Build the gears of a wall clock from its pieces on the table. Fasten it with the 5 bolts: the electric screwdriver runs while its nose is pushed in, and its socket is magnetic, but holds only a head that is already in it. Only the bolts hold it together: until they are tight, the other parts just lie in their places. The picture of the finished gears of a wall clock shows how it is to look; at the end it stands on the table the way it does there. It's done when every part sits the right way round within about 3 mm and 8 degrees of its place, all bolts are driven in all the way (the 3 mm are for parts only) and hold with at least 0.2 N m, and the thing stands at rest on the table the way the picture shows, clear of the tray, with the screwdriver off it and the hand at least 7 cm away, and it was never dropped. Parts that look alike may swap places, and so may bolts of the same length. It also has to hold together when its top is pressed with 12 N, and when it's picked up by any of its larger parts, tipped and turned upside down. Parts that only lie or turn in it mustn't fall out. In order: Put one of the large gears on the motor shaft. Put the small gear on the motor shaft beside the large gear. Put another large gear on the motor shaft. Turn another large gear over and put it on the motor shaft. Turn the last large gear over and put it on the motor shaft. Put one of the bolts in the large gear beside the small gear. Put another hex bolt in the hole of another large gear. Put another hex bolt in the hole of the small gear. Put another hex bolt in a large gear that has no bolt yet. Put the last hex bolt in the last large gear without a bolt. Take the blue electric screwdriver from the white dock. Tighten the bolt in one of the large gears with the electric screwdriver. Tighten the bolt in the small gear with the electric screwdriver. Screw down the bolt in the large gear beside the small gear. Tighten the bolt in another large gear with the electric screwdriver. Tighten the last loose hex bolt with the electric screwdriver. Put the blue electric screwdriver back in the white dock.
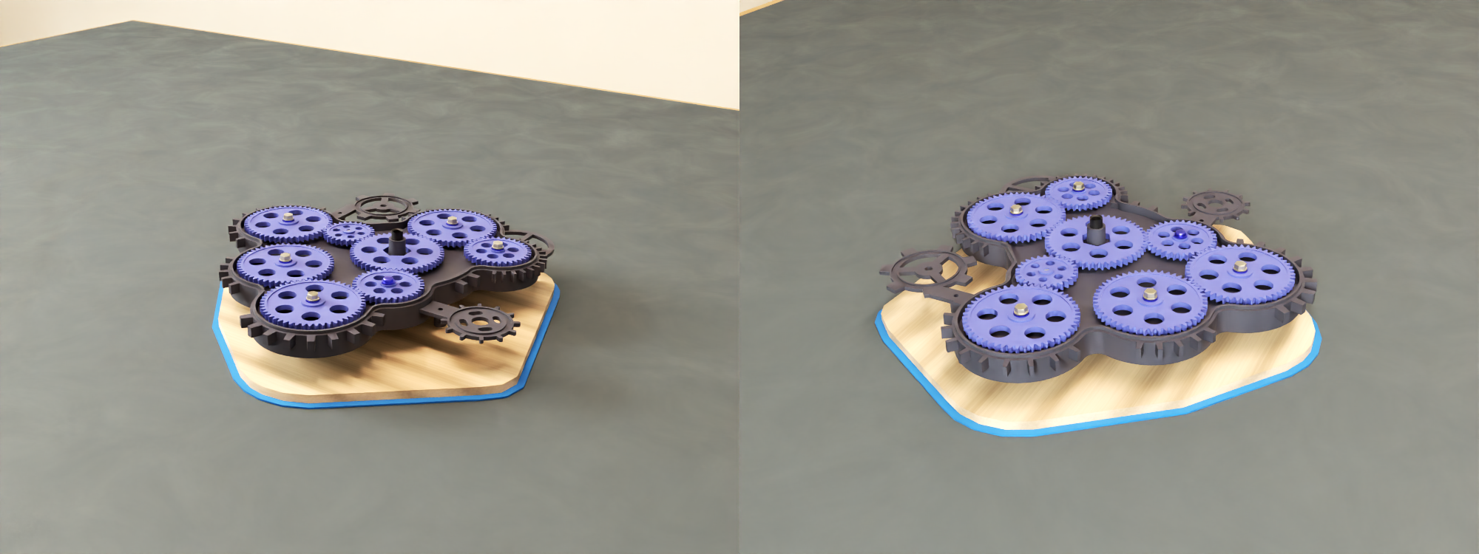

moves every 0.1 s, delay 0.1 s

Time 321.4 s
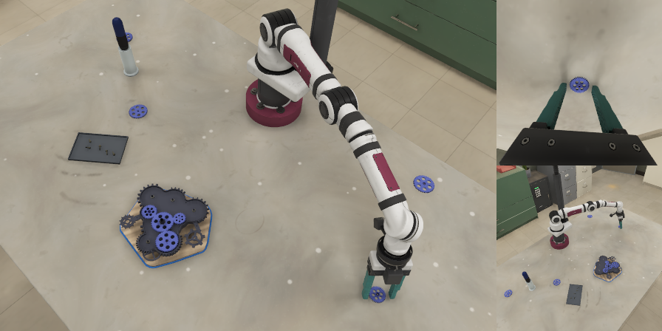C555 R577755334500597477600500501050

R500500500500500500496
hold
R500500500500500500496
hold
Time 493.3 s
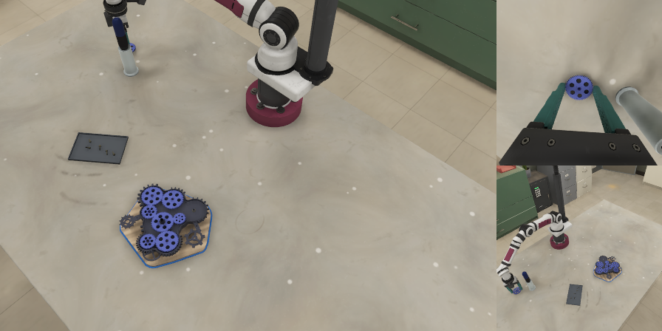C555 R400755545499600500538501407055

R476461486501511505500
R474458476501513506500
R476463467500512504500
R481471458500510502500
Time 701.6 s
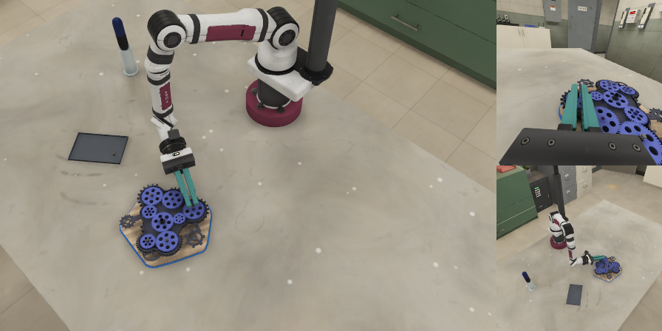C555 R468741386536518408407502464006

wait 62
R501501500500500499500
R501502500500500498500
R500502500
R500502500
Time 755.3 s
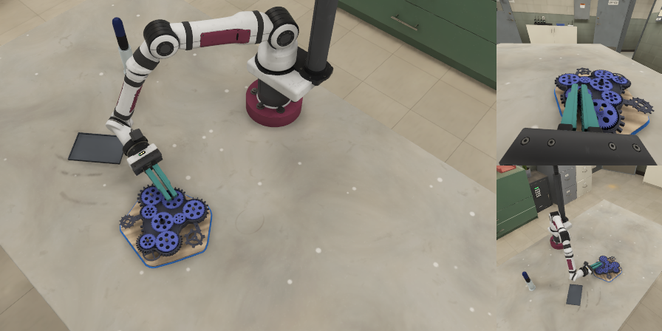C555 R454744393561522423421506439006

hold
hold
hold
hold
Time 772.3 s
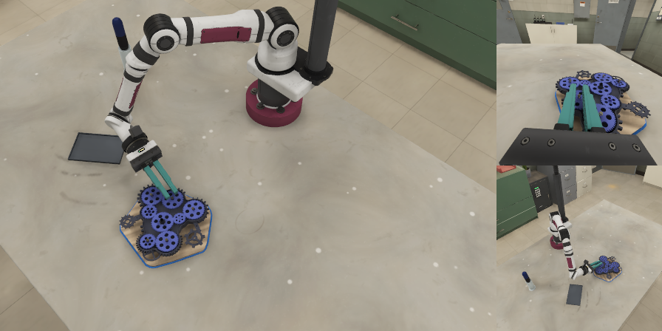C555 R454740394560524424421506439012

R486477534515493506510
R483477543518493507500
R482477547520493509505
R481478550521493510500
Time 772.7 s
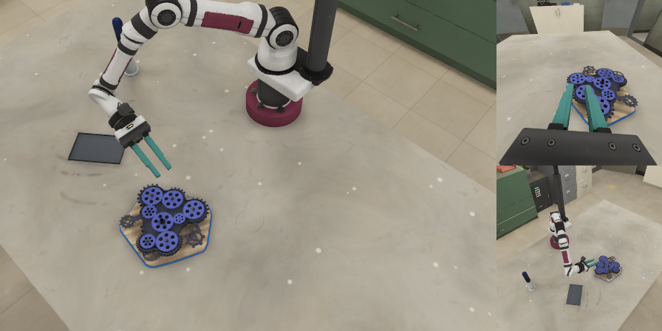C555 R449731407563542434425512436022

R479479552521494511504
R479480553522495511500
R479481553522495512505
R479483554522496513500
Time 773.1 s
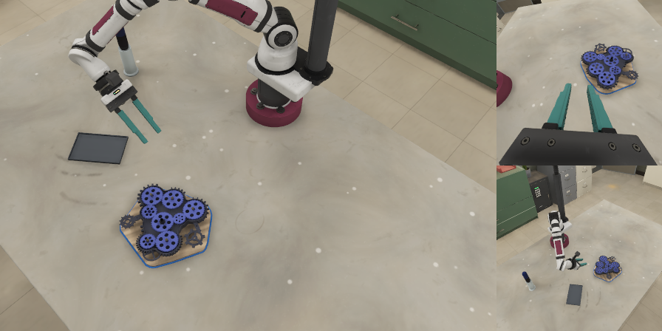C555 R441722428558567455427520435031

R477485555522497515505
R477487556521498516500
R479489557521499516505
R480490558521499517500
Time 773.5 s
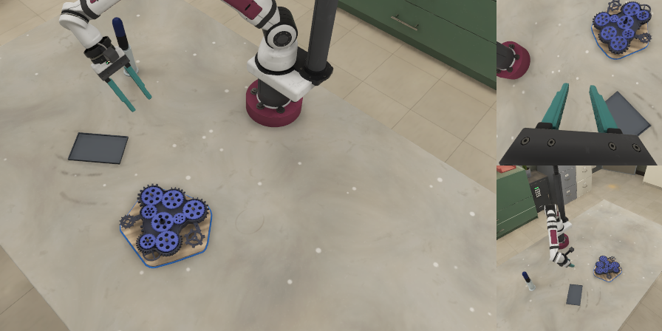C555 R433716447546586476425524439041

R479490558521499518504
R479491558520499519500
R479493559519499519505
R480494559518499520500
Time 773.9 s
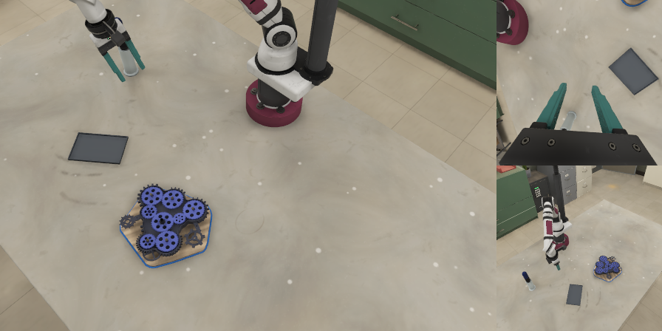C555 R424711474521598505419520445050

R480495559518499520505
R481497558517499521500
R482500557516499521500
R484507549512498517500
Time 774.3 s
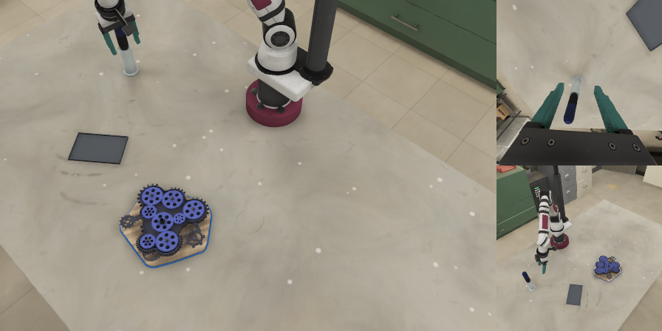C555 R416709498493596528415509448060

R486516539509498512500
R489520527505499507500
R492519516503500503505
R496512507
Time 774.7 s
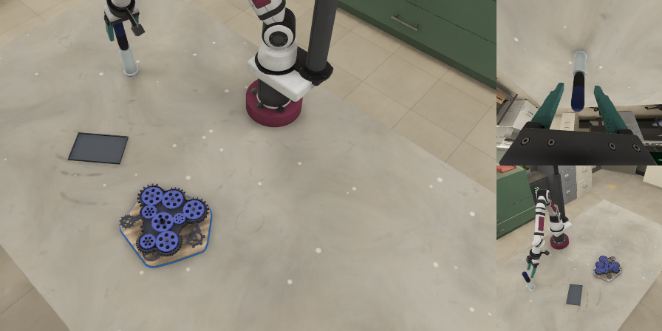C555 R410714514476589539415500448060

R498505503
R500501501500500500497
hold
hold
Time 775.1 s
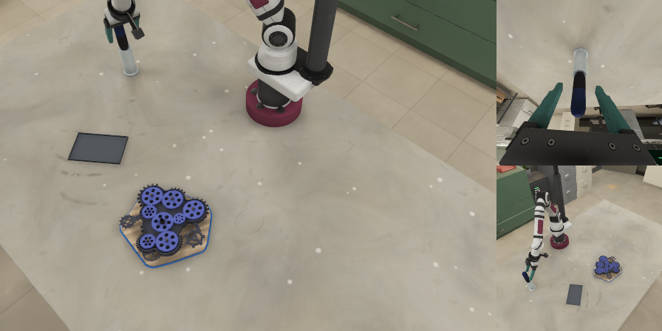C555 R409717516476588540415500448062

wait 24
R500501500500500500494
R499504502
R497508505500500500484
R495513508
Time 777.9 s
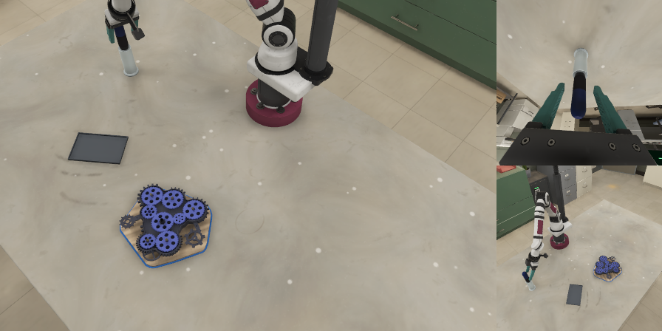C555 R409719517476588540415500448050

R494517509
R494517509
R495514507
R496511505
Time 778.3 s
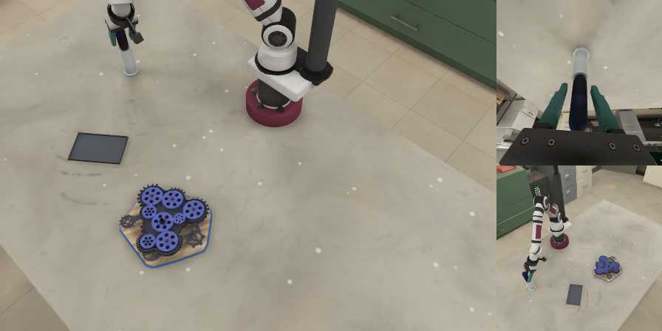C555 R407724520476588540415501448046

R497509504500499501503
R498506503
hold
R500501500500500500495
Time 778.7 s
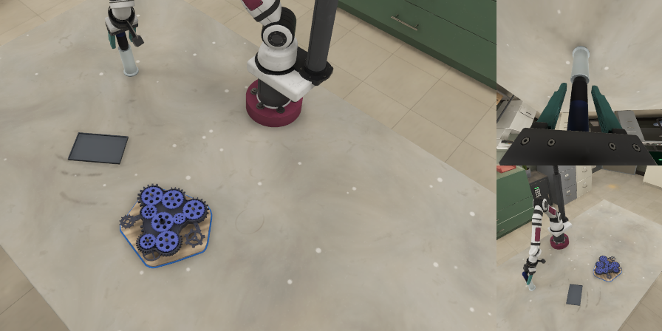C555 R406728522475588540415500447049

R500500500500500500460
R500500500500500500460
R500500500500500500460
R500500500500500500490
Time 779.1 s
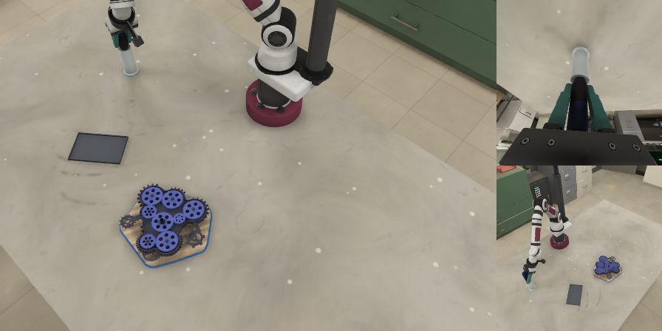C555 R406728522475588540415500447029

R500500500500500500490
R500500500500500500490
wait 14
R500495500
R500488500
R500478501
R500470501
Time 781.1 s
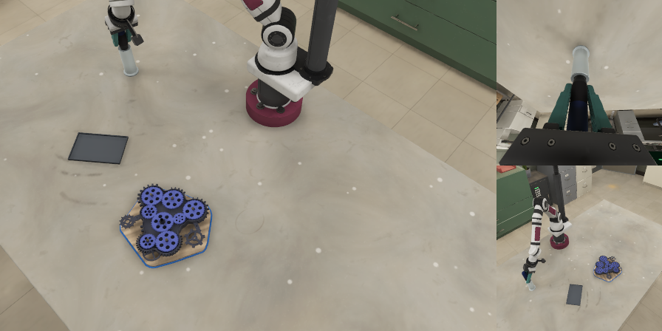C555 R406726522475588540415500447029

R499463501
R499460501
R499462502
R499465502
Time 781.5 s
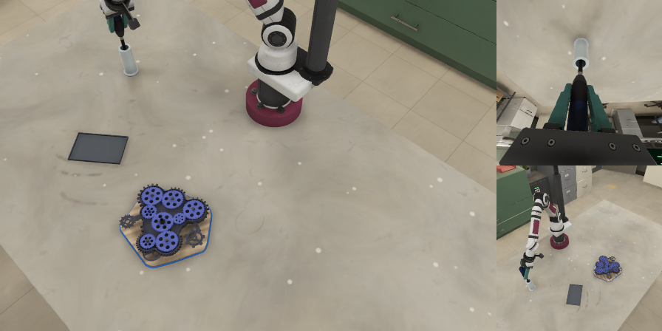C555 R406713522475588540415500447029

R499472501
R499481500
R500489499
hold
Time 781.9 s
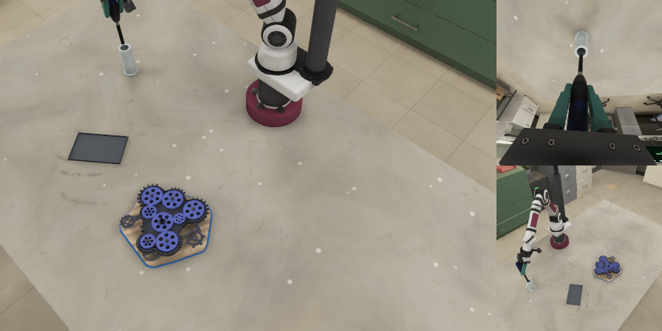C555 R406701523475588540415500447029

R500499500
hold
hold
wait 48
R500499498500499499500
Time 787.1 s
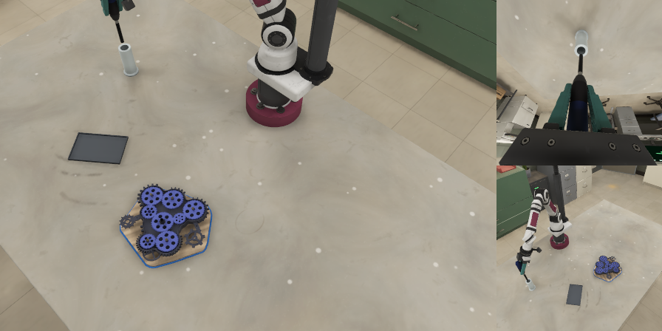C555 R405700523475588540415500447029

R502497491500495498500
R504495480499489496500
R506493465498481492500
R508491453497474489500
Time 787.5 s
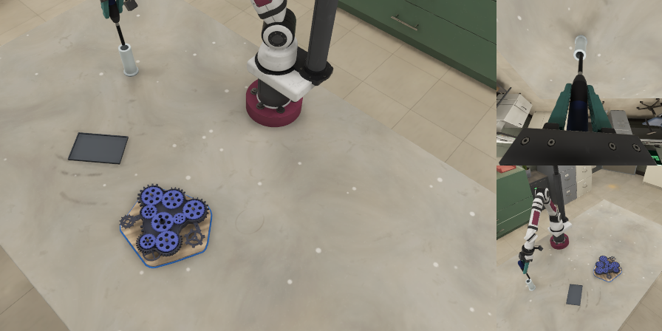C555 R406699517475590537421503438029

R510491445497468489500
R511492442496465489500
R512493440495463489500
R512494439495462490500
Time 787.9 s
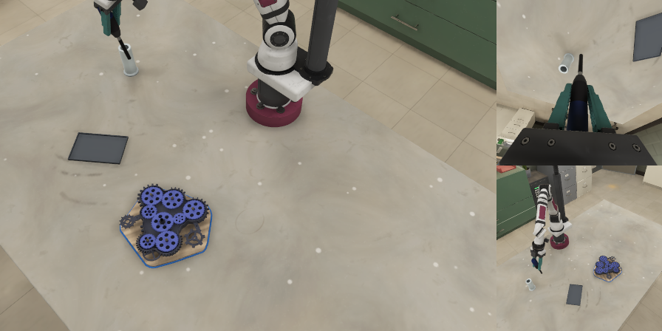C555 R410696494476594522457510410029

R512496439495462492500
R513498439495461493500
R514500440494461494500
R515501441494461495500
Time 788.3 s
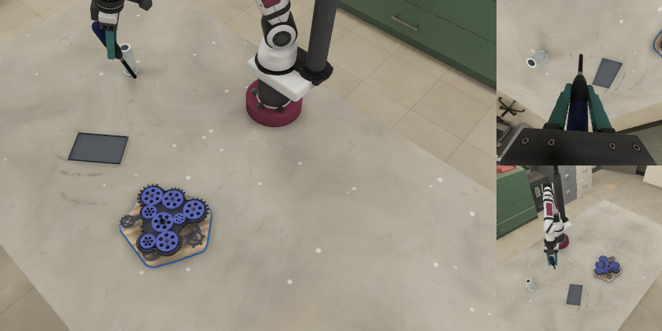C555 R415695473479597506504507400029

R517503441493461496500
R519505441492462497500
R520507441492462498500
R520509442492462500500
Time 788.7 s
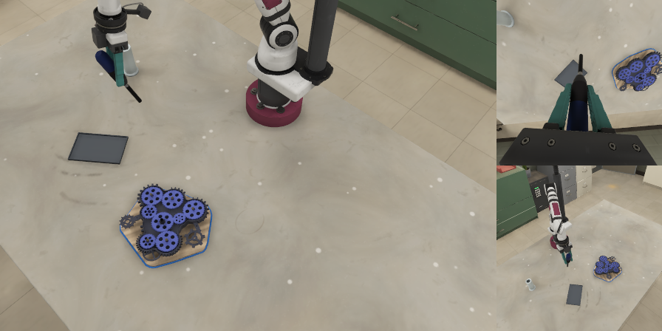C555 R423696445487598486560497420029

R520510442491462501500
R520512442490463502500
R520514443489463502500
R521515444489464503500
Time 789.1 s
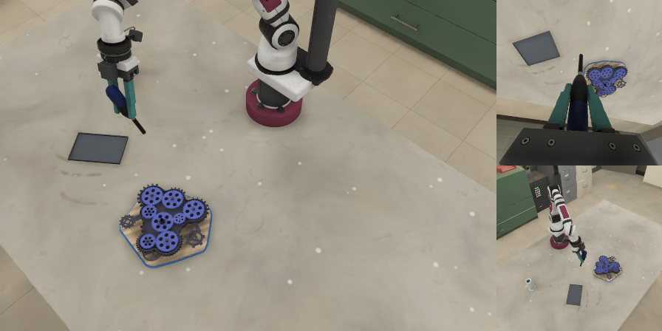C555 R430700425495596473590492456029

R521516445488465505500
R521517448488467506500
R517518457489473505500
R512518468491480504500
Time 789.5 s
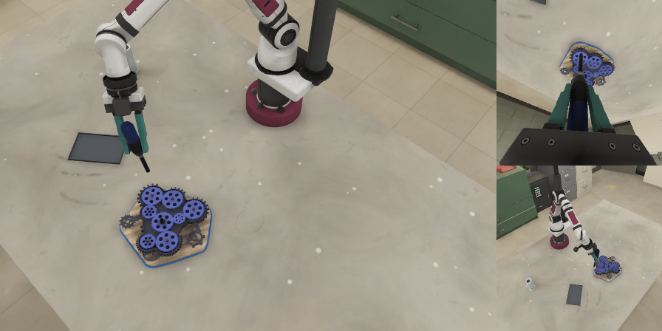C555 R438707402506591459600495506029

R506518482494488502500
R503516493
R501509499499498501500
R500503500
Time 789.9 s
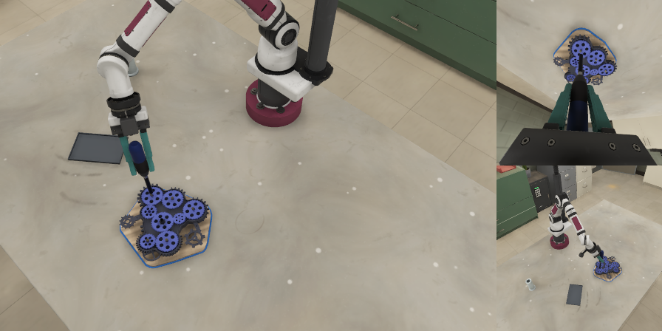C555 R442715394512588453597500525029

hold
hold
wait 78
R498500501500500498500
R495502502501500496500
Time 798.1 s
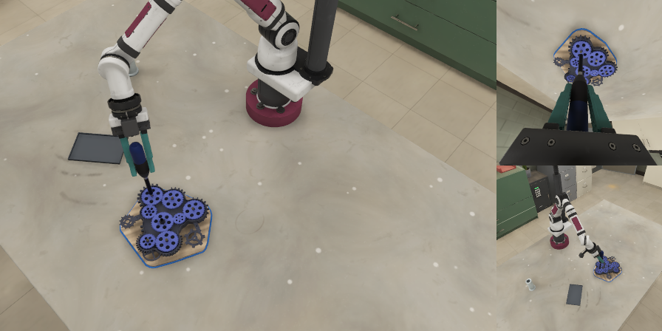C555 R442716394512588453597501526029

R493503503501500496500
R496503502
R499503501
R500503500
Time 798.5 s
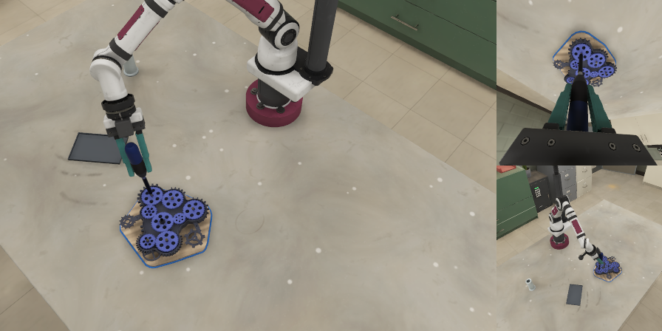C555 R440717395516588454597496526029

R500503500
R500503500
R501503500
R501504500
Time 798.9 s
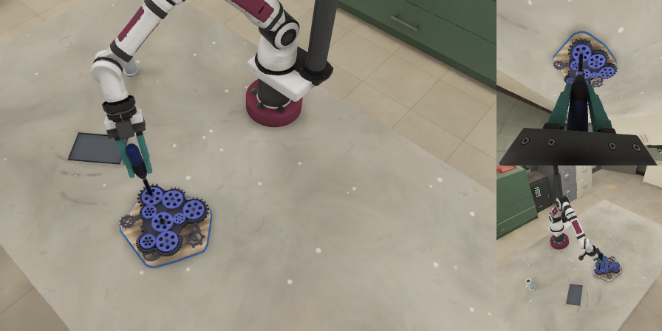C555 R440718394516587454597496526029

hold
R500503500
hold
hold
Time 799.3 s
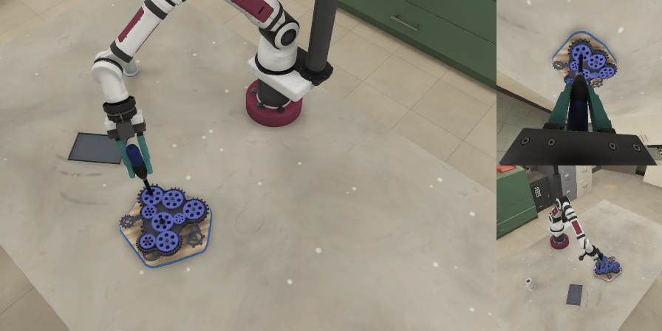C555 R440718394516587454597496526029

R501503501501500501500
R504503501500500504500
R506503502500500505500
hold
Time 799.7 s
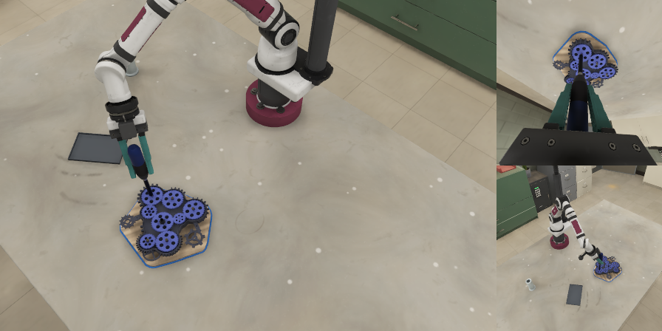C555 R441719394514587453597498526029

hold
R500502500
hold
hold
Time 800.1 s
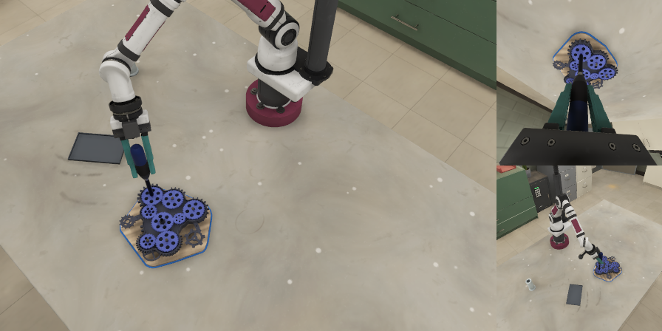C555 R442719395512588453597501526029

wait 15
R500503500
hold
hold
R500503499
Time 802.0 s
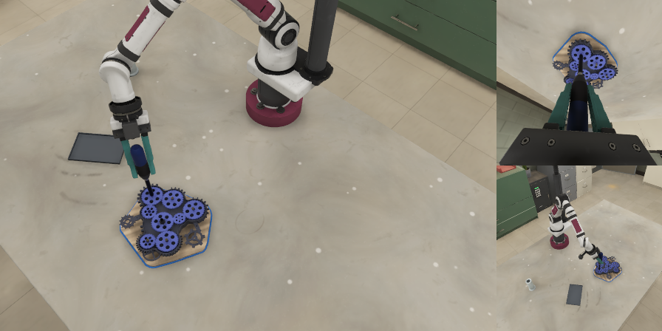C555 R442719395512588453597501526029

hold
R500503500
hold
R500503500
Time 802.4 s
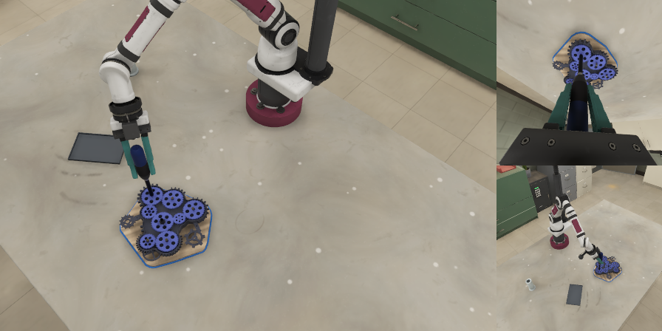C555 R442719395512588453597501526029

hold
R500503500
hold
hold
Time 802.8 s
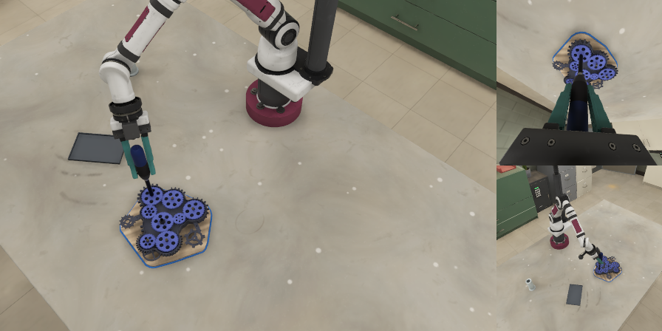C555 R442719395512588453597501526029

R500503501
hold
hold
R500503500
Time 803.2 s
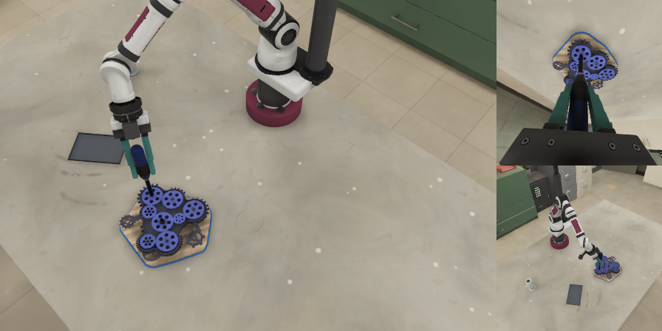C555 R442720395512587453597501526029

hold
hold
hold
hold
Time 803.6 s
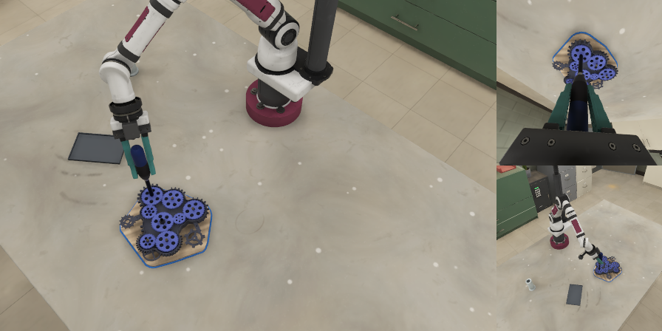C555 R442720395512588453597501526029

hold
R500503500
hold
R500503500
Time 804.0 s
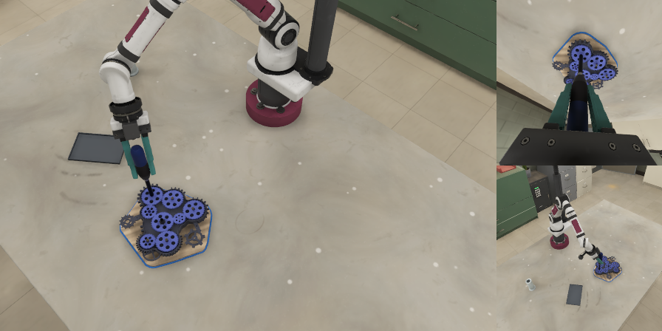C555 R442720395512588453597501526029

hold
hold
R500503500
hold
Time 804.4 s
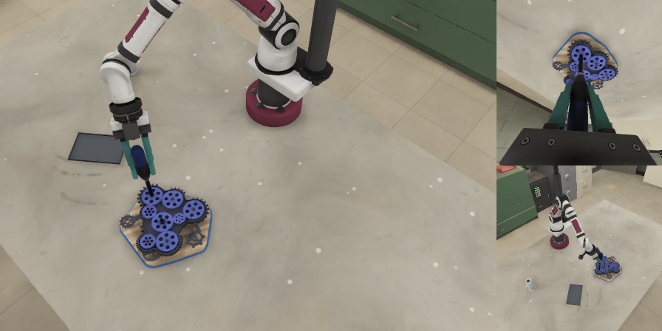C555 R442720395512588453597501526029

hold
hold
hold
hold
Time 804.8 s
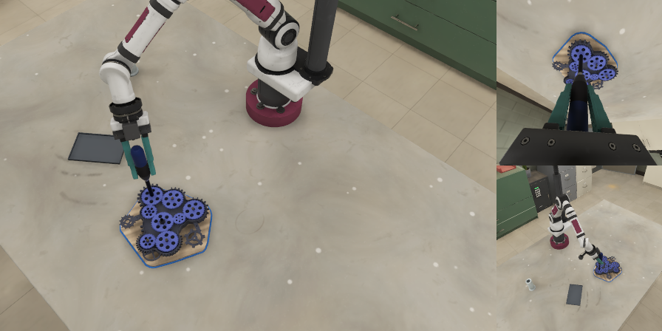C555 R442720395512588453597501526029

R500503501
hold
hold
hold
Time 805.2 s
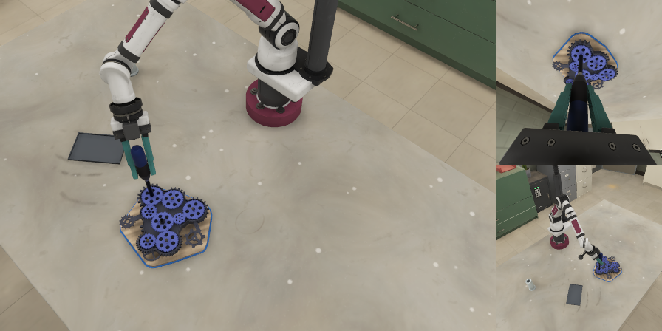C555 R442720395512587453597501526029

R500503500
R500504500
hold
R500503500
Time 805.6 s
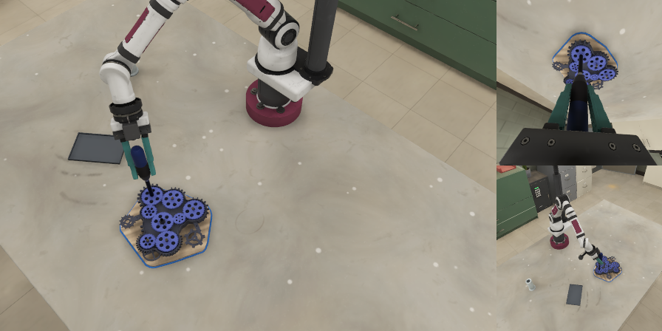C555 R442720395512588453597500526029

hold
R500503500
hold
hold
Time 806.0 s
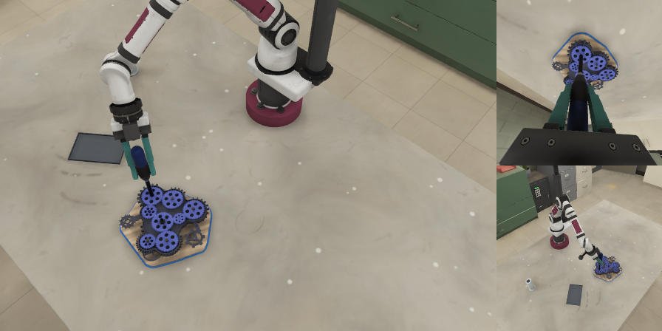C555 R442720395512588453597500526029

R500503500
hold
hold
hold
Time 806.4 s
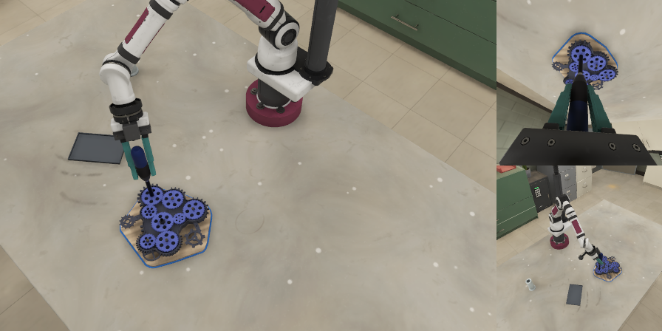C555 R442721395512588453597501526029

hold
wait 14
R500499500
R499488500
R500481499
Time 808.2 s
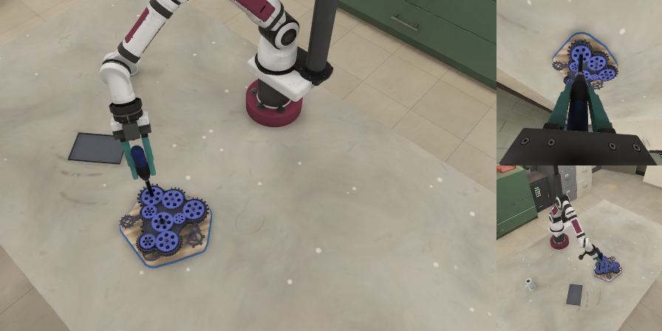C555 R442720395512588453597501526029

R500484493
R501493485
R501499477
R502499471
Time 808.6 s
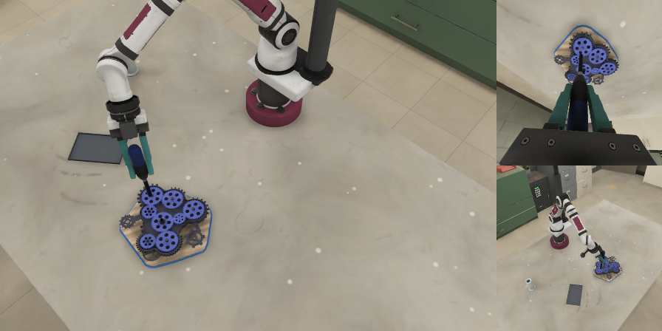C555 R442715391512588454597500526029

R502499466
R502499464
R502499464
R502499466
